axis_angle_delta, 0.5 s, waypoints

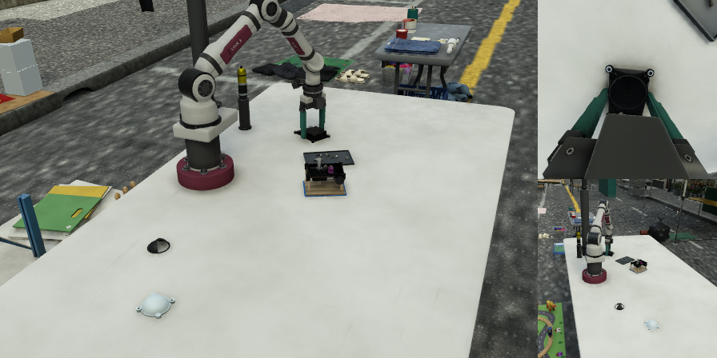R 191 397 773, 0 0 -100, -51 -86 0, 67. Camera 815 -1242 1535, -39 79 -47, 91 42 -4

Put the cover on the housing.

position: 1.9 -3.7 3.4; rotation: 0.00 -0.01 -1.00 15.7; gripper: 5.7
